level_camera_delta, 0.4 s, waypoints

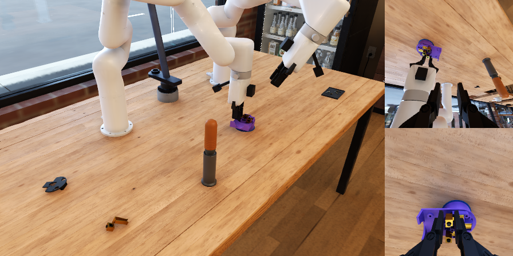R 178 575 1084, 0 100 0, 47 0 88, 19. L 280 382 962, -49 87 7, -15 0 -99, 30. Camera 645, 0 51 86, 100 0 0

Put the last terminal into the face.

R496469494500504500500 L480514480
